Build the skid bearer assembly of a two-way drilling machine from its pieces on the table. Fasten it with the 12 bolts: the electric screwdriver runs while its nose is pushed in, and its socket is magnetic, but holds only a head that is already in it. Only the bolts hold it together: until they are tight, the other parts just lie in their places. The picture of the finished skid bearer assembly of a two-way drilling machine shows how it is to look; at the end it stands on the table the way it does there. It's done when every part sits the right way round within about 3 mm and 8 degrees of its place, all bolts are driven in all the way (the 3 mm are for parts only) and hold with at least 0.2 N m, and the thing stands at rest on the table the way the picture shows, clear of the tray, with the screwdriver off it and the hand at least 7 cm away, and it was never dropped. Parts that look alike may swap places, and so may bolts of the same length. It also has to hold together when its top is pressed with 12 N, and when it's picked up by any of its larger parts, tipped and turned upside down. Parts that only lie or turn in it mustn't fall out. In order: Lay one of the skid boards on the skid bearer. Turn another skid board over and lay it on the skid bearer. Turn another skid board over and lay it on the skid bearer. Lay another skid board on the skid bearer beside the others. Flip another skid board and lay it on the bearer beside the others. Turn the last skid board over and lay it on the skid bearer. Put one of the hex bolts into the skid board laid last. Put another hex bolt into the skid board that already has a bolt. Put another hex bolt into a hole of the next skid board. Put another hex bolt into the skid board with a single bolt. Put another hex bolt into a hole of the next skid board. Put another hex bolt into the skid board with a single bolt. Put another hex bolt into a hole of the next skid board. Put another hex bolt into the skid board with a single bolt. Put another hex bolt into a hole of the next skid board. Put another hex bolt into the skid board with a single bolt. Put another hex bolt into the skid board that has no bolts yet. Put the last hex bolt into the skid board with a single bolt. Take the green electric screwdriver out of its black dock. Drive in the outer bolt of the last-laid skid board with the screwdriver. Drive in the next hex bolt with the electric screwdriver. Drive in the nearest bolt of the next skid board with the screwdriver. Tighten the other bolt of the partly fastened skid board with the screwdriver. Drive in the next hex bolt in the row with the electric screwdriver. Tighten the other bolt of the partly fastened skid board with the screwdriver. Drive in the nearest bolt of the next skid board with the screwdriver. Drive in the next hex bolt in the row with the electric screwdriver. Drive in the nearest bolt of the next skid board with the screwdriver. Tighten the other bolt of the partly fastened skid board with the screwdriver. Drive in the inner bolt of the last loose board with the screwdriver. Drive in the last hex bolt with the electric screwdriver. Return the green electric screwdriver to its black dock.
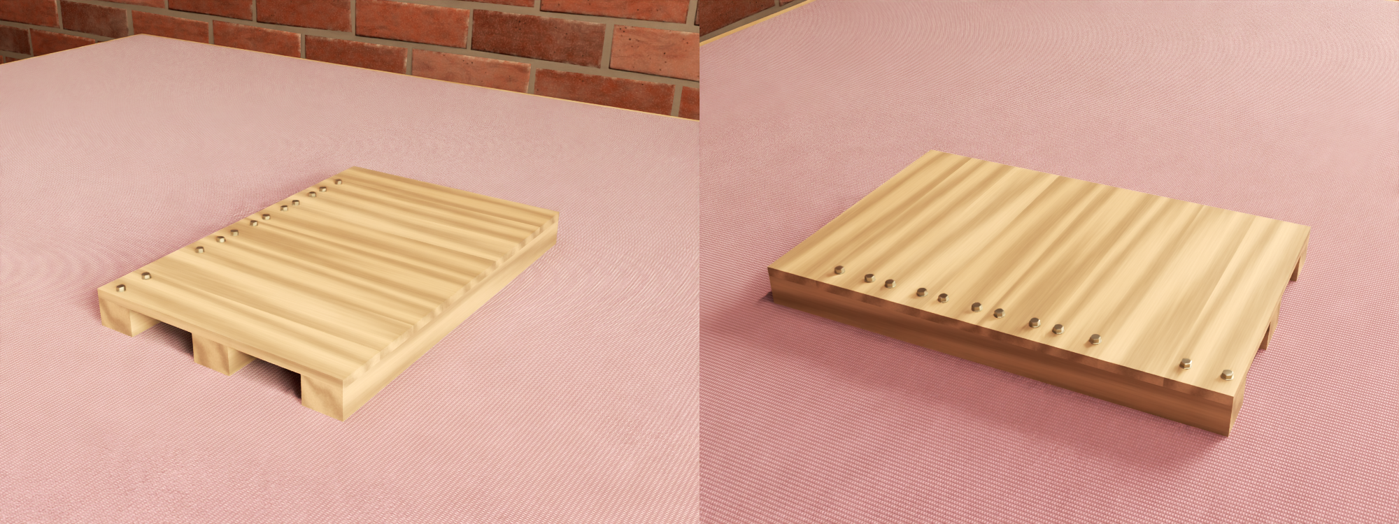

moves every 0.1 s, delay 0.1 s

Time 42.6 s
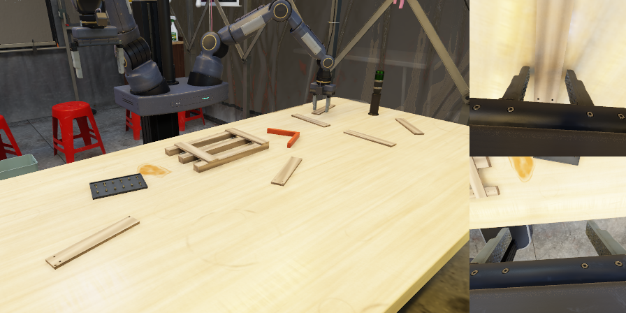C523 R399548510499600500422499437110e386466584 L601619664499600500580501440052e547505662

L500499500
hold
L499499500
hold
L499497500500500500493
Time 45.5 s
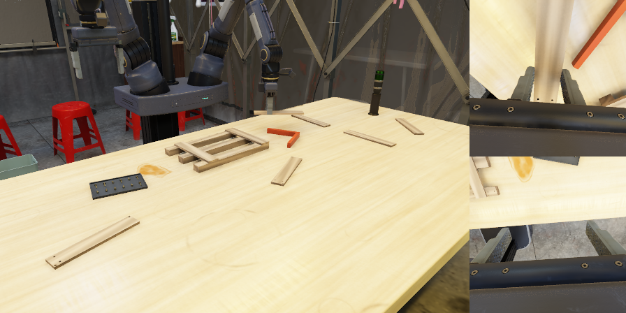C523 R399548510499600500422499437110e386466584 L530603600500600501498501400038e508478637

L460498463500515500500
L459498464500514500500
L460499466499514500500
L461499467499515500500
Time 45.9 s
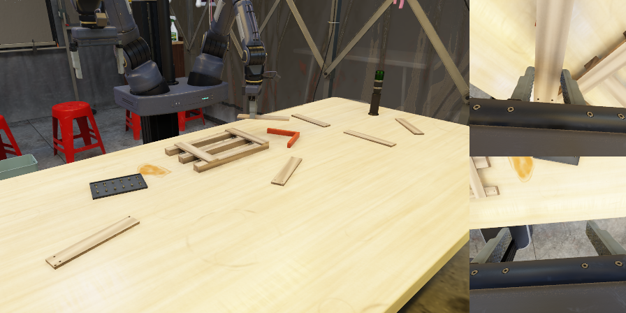C523 R399548509500600500422499437110e386466584 L512603584500600501477501403038e499480629

L460499466500515500500
L459499465500515500500
L459500467500514501500
L458500466499515501500
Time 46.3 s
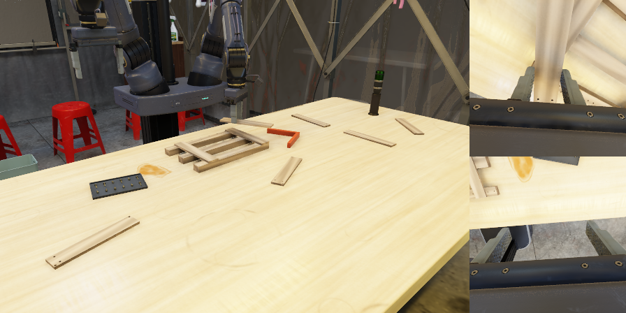C523 R399548509500600500422500437110e386466584 L496603570500600501457501410038e491483621

L458500465499515500500
L458499465499515500500
L459499467500514500500
L461499467500514500500
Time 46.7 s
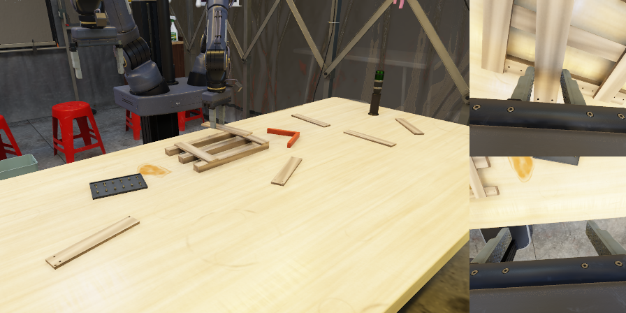C523 R399548509500600500422500438110e386466584 L478603555500600501438501421038e482490613

L465501468499513500500
L472504474499511500500
L479508481499508500500
L488510489499505501500
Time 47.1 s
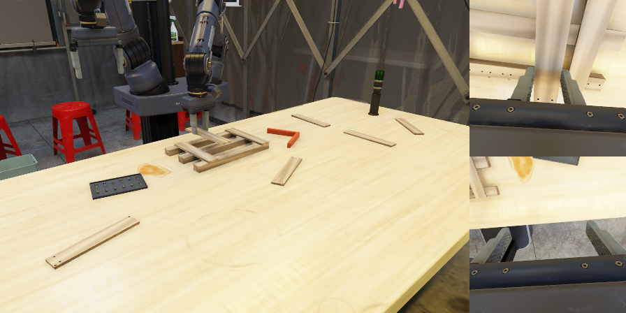C523 R399548509500600500422500437110e386465584 L464604543501600501426501433038e474498606

L496511495
L500509499
L500506501500500500500
L500502501
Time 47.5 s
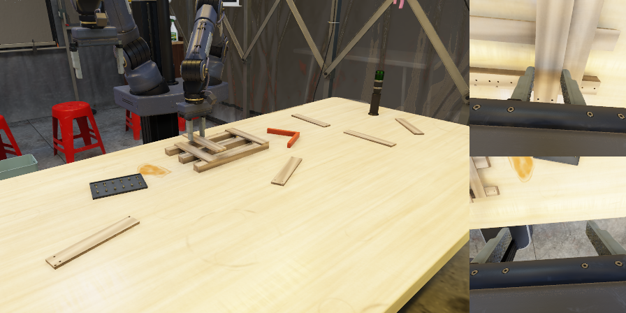C523 R399548509500600500422500437110e386465584 L462609540500600500424500436038e473503603

hold
hold
hold
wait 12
L502501500
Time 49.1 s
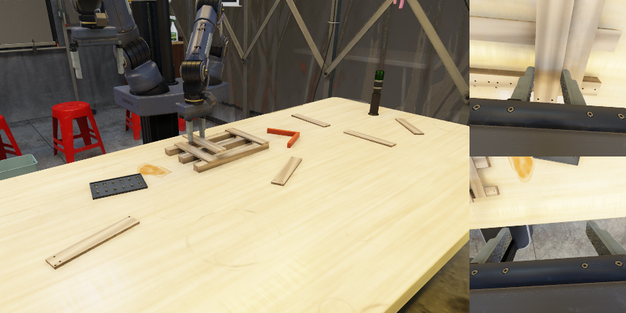C523 R399548509500600500422500437110e386465584 L462609540500600501424500436038e473504603

L503504499500500499500
L504506498
L504507497
L503506498
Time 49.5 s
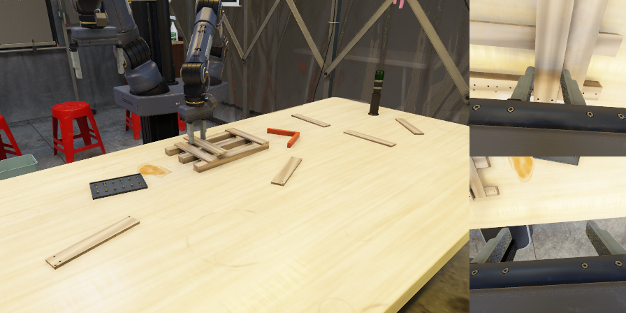C523 R399548509500600500422500437110e386465584 L463611539501600501424501436038e473506602

L501504499
L499502500
L499501500
L499500500
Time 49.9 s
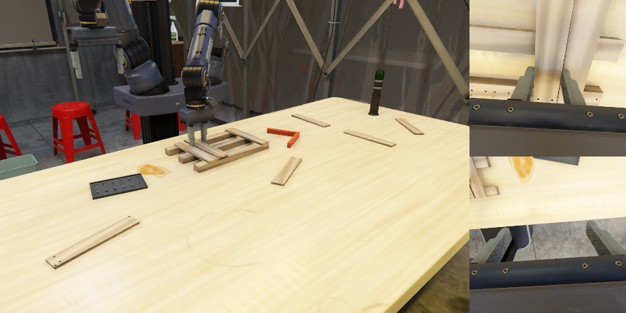C523 R399548509500600500422500437110e386465584 L464613538501600501424501436038e473508601

L499500500
hold
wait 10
L499500501499500500514
L499500501500500500510
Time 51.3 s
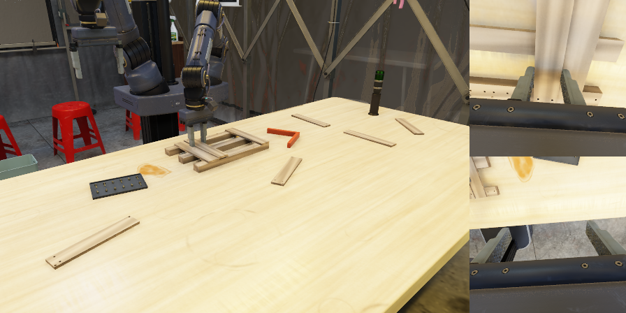C523 R399548509500600500422500437110e386466584 L463613538501600501424501435038e473508601

L499500501500500500500
hold
hold
L500499501
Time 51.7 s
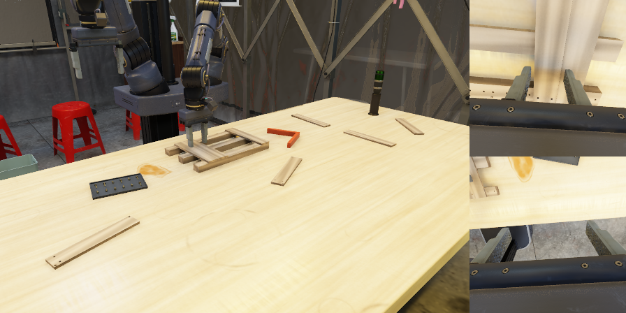C523 R399548509500600500422500437110e386466584 L463613538501600501424501435048e473508601

L500497501
L500492502
L499485502
L499480503
L498476503
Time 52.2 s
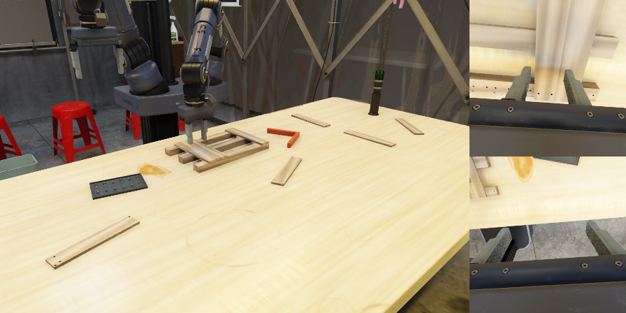C523 R399548509500600500422500438110e386465584 L463609538501600500424501435048e473506602

L498478504
L498484503
L500491502
hold
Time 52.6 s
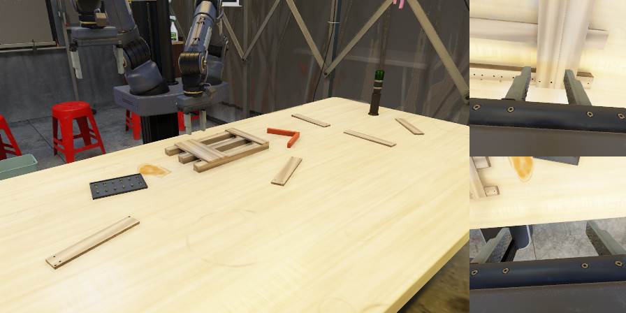C523 R399548510500600500422500437110e386465584 L462602539501600500424501435048e473501605

hold
hold
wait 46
L500497502
L500495502
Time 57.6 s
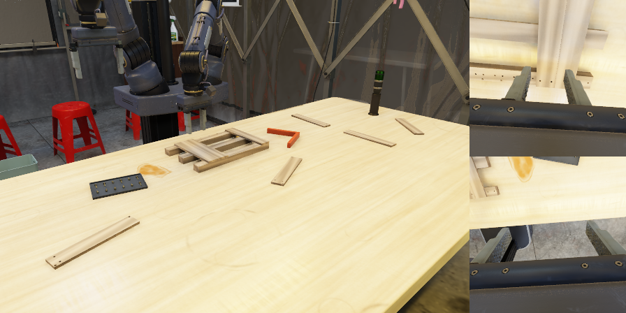C523 R399548509500600500422500437110e386465584 L462601539501600501424501435048e473501605

L501491502
L503487503
L509483508
L516482515500500500504
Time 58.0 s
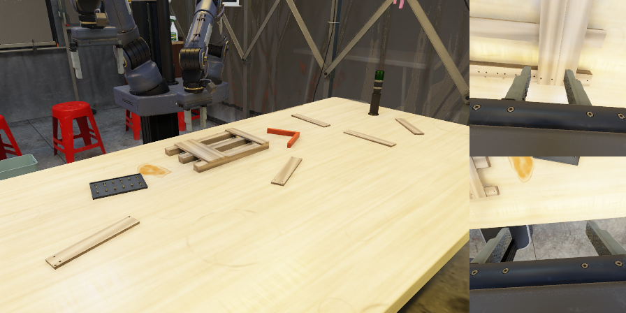C523 R399548509500600500422500437110e386465584 L463598539501600501424501435048e473499606

L525485523500501500500
L533489530
L539494535500501500500
L541498538500501500500
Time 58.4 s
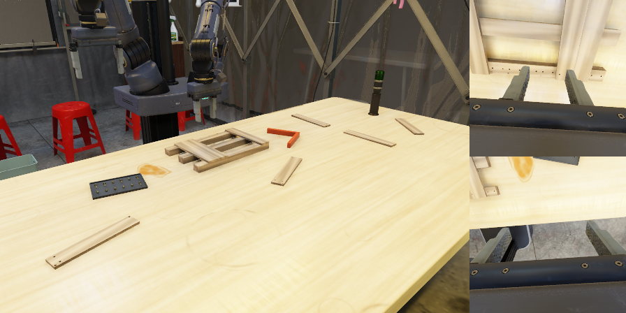C523 R399548509500600500422500437110e386465584 L472592548501600500423501436052e479490613

L541500538
L541500539500501500500
L542500538500501500503
L541501537500501500500
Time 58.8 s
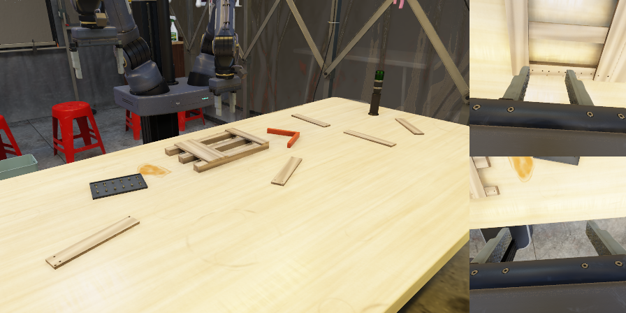C523 R399548509500600500422500437110e386466584 L490592563501600500422500437052e490482623

L541500537501501500500
L541499538501502500496
L540498539
L539498540500501500500
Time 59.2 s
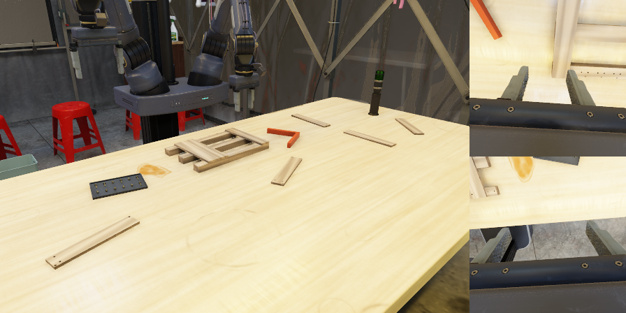C523 R399548509500600500422500437110e386466584 L507592578500600501421501439055e500477632

L539498539500501500506
L541500539
L541501537500501500500
L542501538500501500500
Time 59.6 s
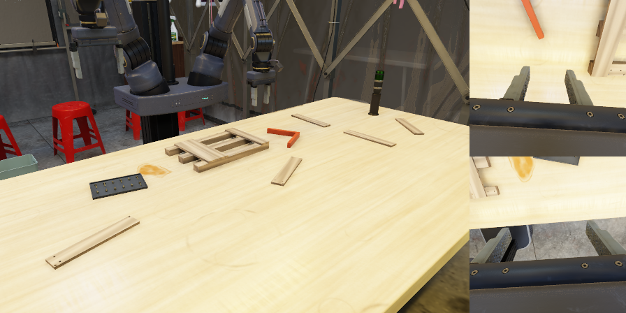C523 R399548510500600500422500437110e386466584 L524592594500600500420500440051e509475644

L542500538500501500500
L541499538500501500504
L542498539500501499500
L542498539500501499497
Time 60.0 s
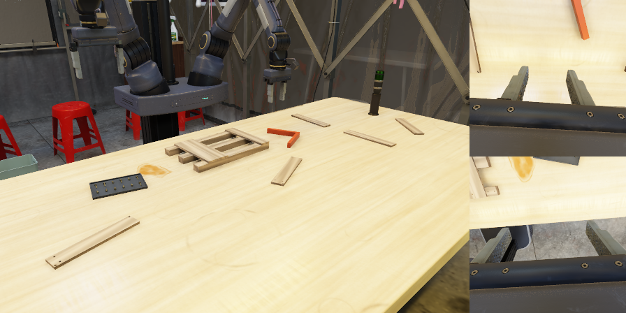C523 R399548510500600500422500437110e386466584 L541592609500600500419500441055e516475654

L542498538500501500500
L541498537500501500500
L540500537
L536502534501501500500
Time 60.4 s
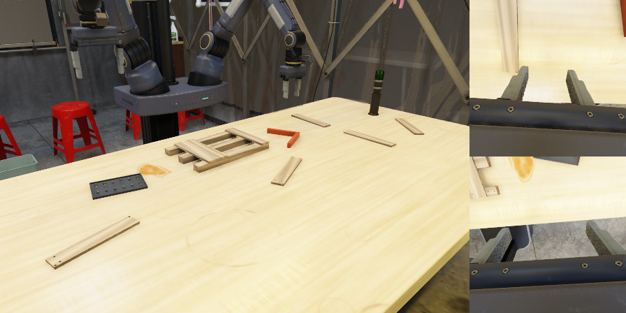C523 R399548510500600500422500437110e386466584 L559592625500600500418500443053e522476664

L529505526
L521508519500501499500
L512511512
L505511505
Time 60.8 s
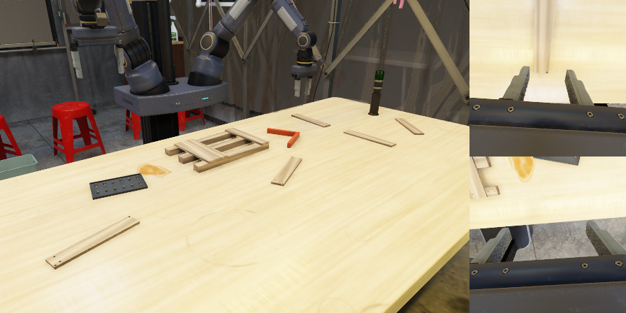C523 R399548510500600500422499437110e386466584 L572594636500600500417500444052e527479667

L501509501500500500500
L500506500
hold
hold
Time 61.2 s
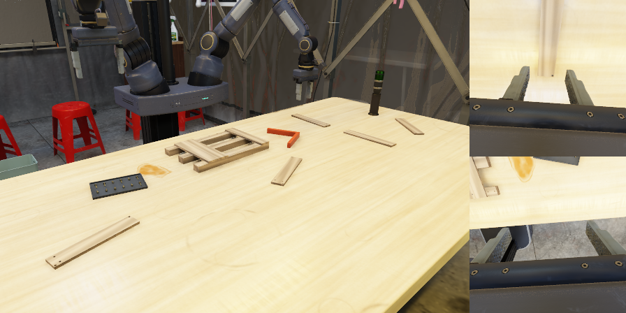C523 R399548510499600500422499437110e386466584 L574598637500600500417500444052e530482667

hold
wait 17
L501503499
L503507496
L506514491
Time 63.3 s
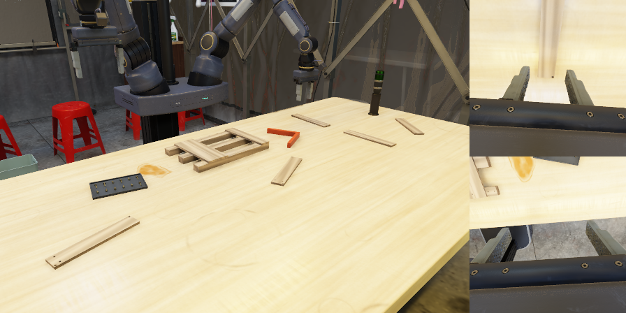C523 R399548510500600500422499437110e386466584 L574599637500600500417500444052e530482666

L509520487
L511526484
L512529484
L509527487
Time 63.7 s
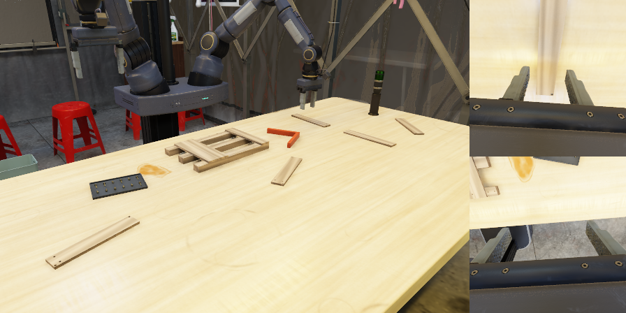C523 R399548510499600500422499437110e386466584 L578608631499600501417500444052e535489661

L506524490
L503517495500501499500
L501512498
L500507500
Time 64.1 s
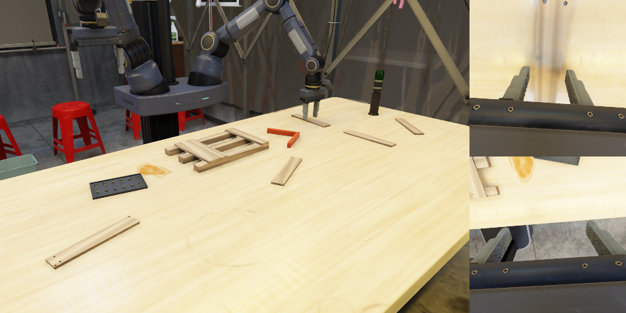C523 R399548510499600500422499437110e386466584 L581617627500600501417500445052e540497655

L499504500
L499502501
hold
hold
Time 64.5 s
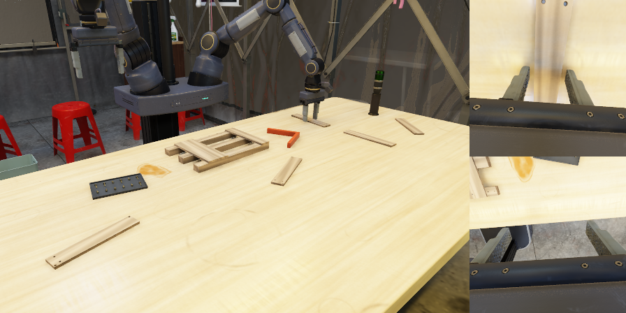C523 R399548510499600500422499437110e386466584 L581620627500600501417501445052e541499654

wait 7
L500499500500500500481
hold
hold
hold
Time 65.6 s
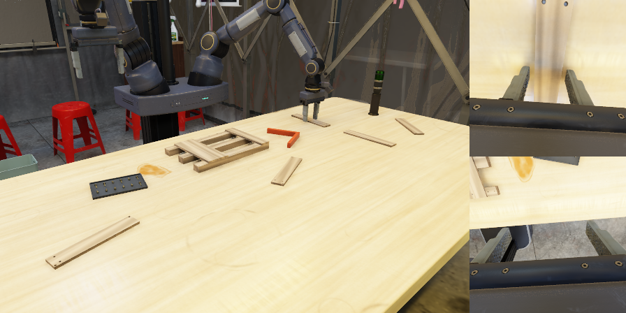C523 R399548510499600500422499437110e386466584 L581619627500600501417501445049e541499654

hold
hold
L499499501499500500492
L499499501499500500492
hold
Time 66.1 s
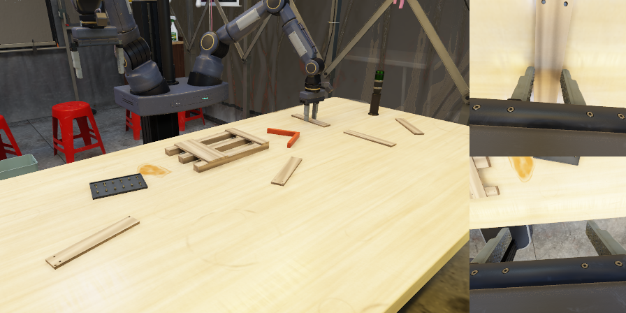C523 R399548510499600500422499437110e386466584 L581619627500600500417500445038e541499655

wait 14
R504499503501497498500 L500497501
R510499507502494495494 L499494501
R519499513504490491500 L499488500500499500500
R527500519507485487485 L498480498
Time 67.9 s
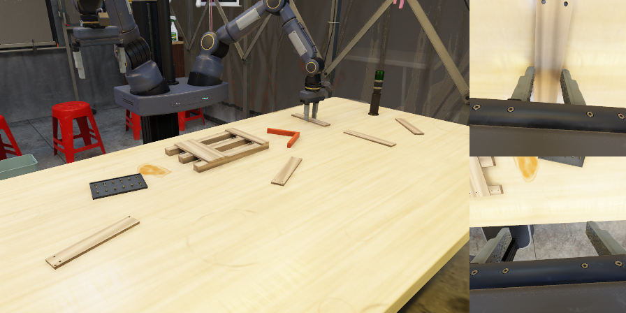C523 R401547511503600501425503434110e386466584 L581618627500600500417500445038e541498655

R535499524509481483500 L494472495499496504500
R541499526509478480491 L489466493497491508500
R543498528508478478500 L482462489494485512500
R544497530507479478492 L475458486492481516500
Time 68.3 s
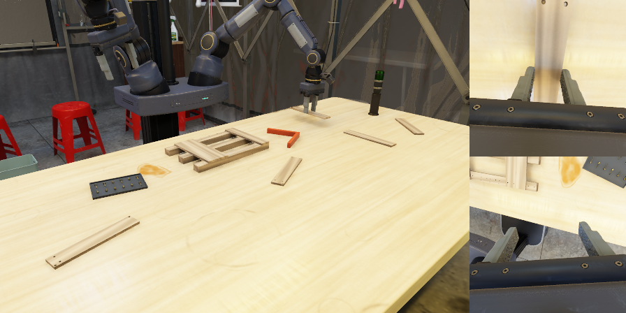C523 R415547519523596516447526419087e385466583 L578608625495600498421495439038e538492658

R544496530506481478500 L470454482491478520500
R543496529505483478492 L469452480491477521500
R542496529504484478500e507502494 L469452479492478522500
R541496529503485478492 L469453479494480522500
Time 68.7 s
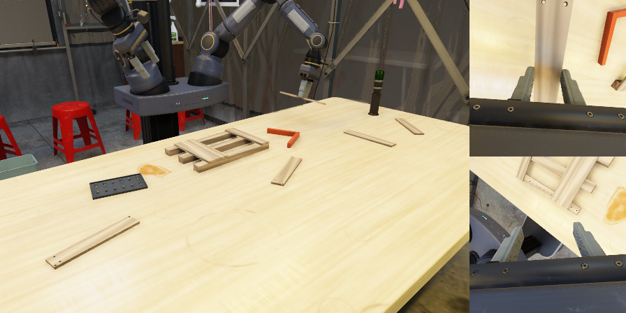C523 R434546531544583533483544412071e386467581 L567590618473595482447470421038e533485665

R542496529502486478500 L469453480495482522500
R541497527501488477492 L469454480496483521500
R539501526500489476500 L466458479497484522500
R536507524500490475497 L462465478498486522500
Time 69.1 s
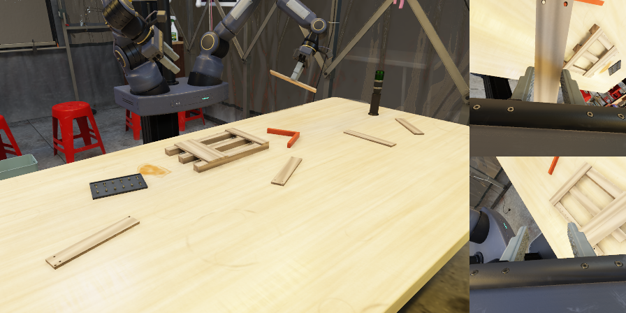C523 R452545543560565546516547413055e388468578 L554570610453581465482453414038e529480670

R532516521499490474500 L458476475499487522500
R529523520499491473500 L454485472500488522500
R527528519498492470500 L451491469500488523500
R526529518498494468500 L450495469501489525500
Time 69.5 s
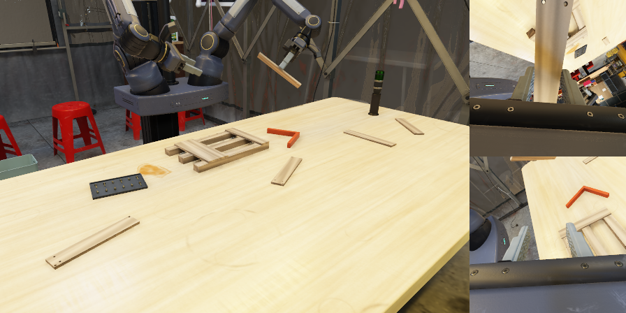C523 R466551552572541556545535417052e394473568 L537559599438564454515452414038e526478671

R523527516498495470500e521540458 L451496469501490526500
R520524515498496472500 L449495468502491528500
R513517511498498479500 L451494469502492529500
R508512507498499486500 L451494471503493530500
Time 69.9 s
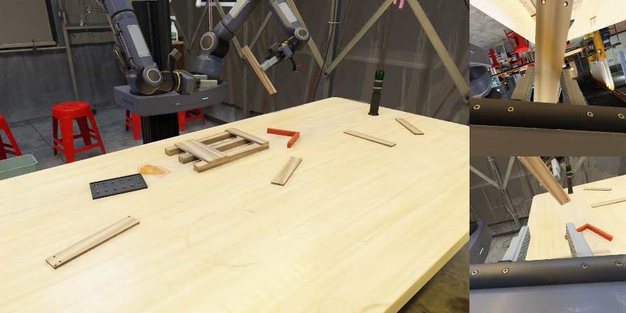C523 R477562559578509562561509421052e402489550 L517557586426539445543465417038e529481666

R504506503499499493500 L455494474503494530500
L463494477503495527500
L472495483502496521500
L482497489501498513500
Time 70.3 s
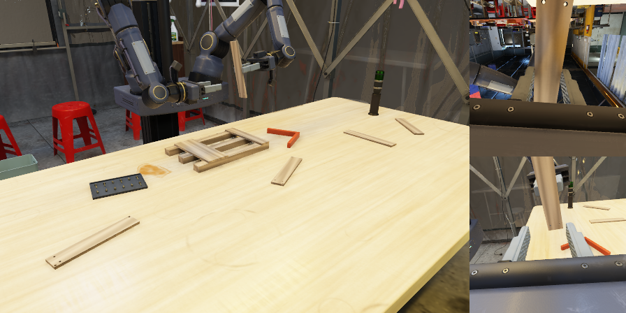C523 R479566560578499563563499422052e404497545 L498555574421509440560492420038e534488658

L491498495500499507500
hold
hold
hold
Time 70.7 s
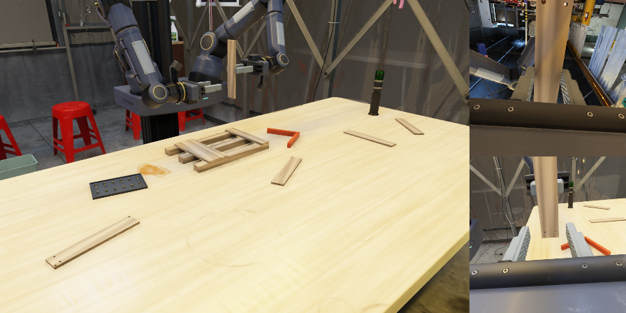C523 R479566560578500563563500422052e404496545 L493554571422500438562501422038e536492655

L499500501
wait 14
R500499502
R504499505
R509498509
R516497513
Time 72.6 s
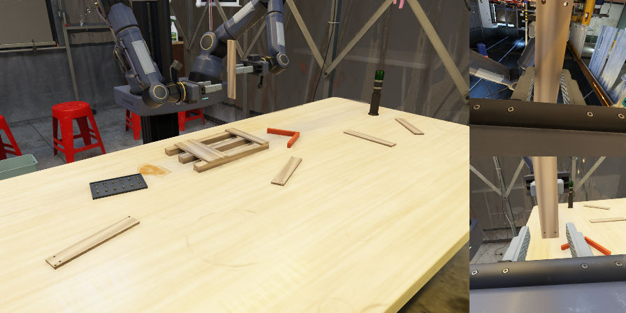C523 R480565561578500563563500422052e404496545 L493554571421500438562501421038e536492655

R521496516
R523496518
R520496517501500501500
R514498513
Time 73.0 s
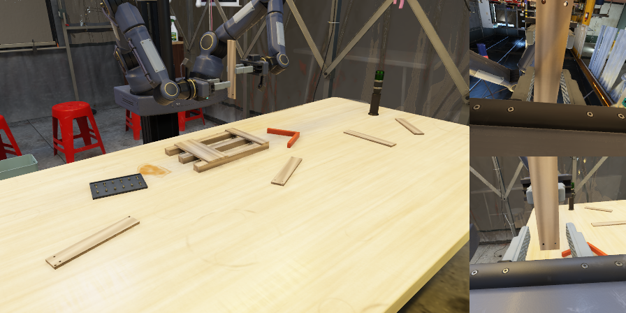C523 R488564567578499563563500422052e408496546 L493554571421500438562501421038e536492655

R509499509500500500500
R505500505
R503500504
R501500502
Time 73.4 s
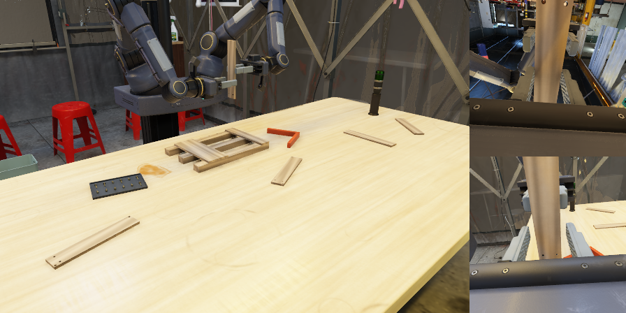C523 R493564571578500563563501422052e410496547 L493554571421500438562501421038e536492655

hold
hold
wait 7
R499500502
hold
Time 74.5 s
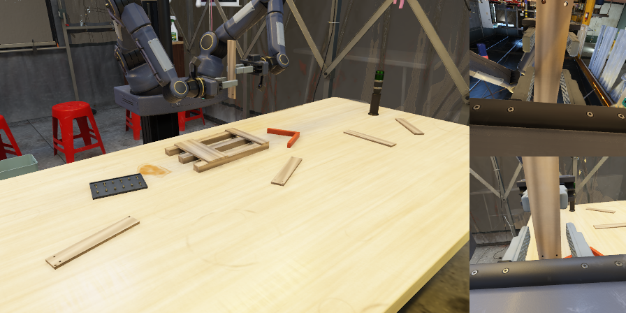C523 R493564571578500563563500422052e411496547 L493554571421500438562501421038e536492655

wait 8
R500499500500500500481
hold
hold
hold
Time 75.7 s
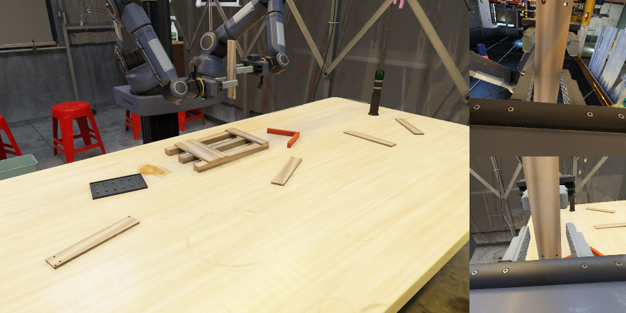C523 R493564571578500563563501422052e411496547 L493554571421500438562501421038e536492655

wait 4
R499499501500500500493
R499499501500500500504
hold
hold
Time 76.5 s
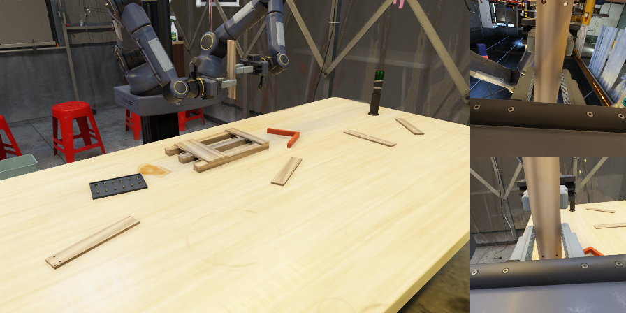C523 R493564571578500563563501422038e411496547 L493554571421500438562501421038e536492655

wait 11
L499499501500500500514
hold
hold
hold
hold
hold
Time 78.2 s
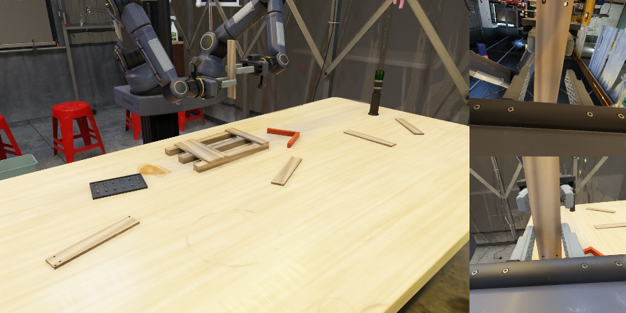C523 R493564571578500563563501422038e411496547 L493554571421500438562501421052e536492655

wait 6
L500500501
R496500498 L509500508
R493499495e499499501 L520500518
R489499492 L531499527
R487498492 L536499532500500499500
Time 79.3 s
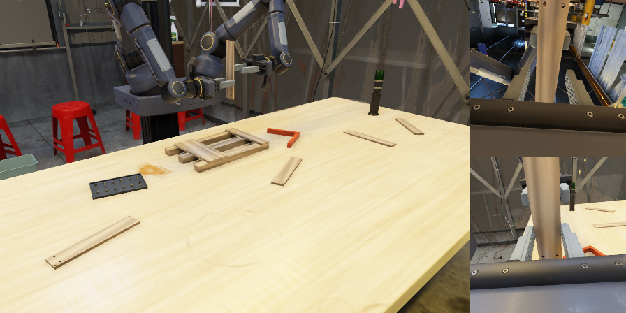C523 R491564570578500563563501422038e410496547 L499554576421500438562501421052e537492658

R489499492500501503500 L527497525500501497500
R492500492501502507500 L515493514499501493500
R490503490501502513500 L508488510498502486500
R485504487501502519500 L510483513498504478500
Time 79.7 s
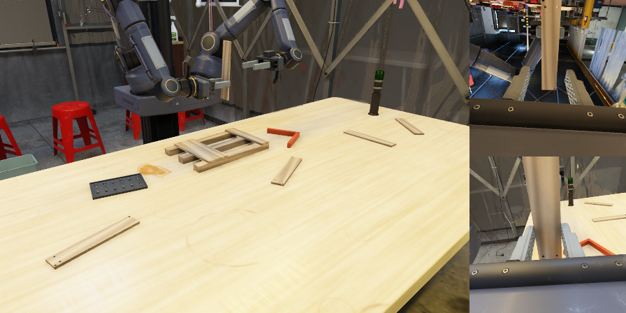C523 R487564566579504562561506421038e407494548 L509553584421505439561496421052e537489665

R480505482501504526500 L515480519498505473500
R477504479502505529500 L519482523498506470500
R475505477502507530500 L524487527497507469500
R475505477501507529500 L529492529498508470500
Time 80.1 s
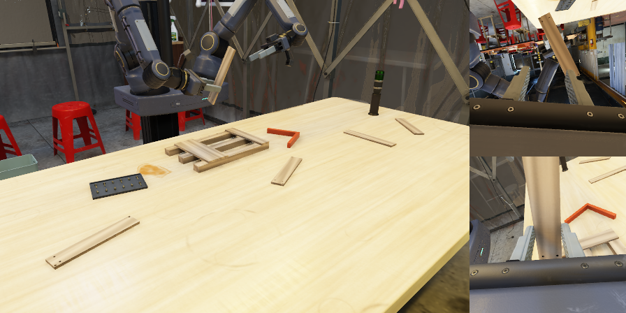C523 R479567558575532557550529418038e404484556 L516546592425534444549471418052e525477673

R475504476501508528500e501482520 L532497532499509472500
R474503475501510526500 L532501534499510474500
R474506476500511524500 L532503535500512475500
R474509478499511523500 L532503534501512477500
